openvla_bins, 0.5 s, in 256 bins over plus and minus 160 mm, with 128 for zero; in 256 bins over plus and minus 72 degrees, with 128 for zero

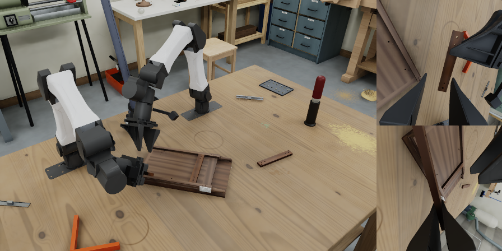R -144 140 962, 66 26 71, 24 -96 12, 9. L -137 73 1009, -16 98 -6, -67 -16 -73, 41. Camera 782, -2 -82 -58

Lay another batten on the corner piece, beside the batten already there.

139 109 142 132 126 118 17 128 128 128 128 128 128 140
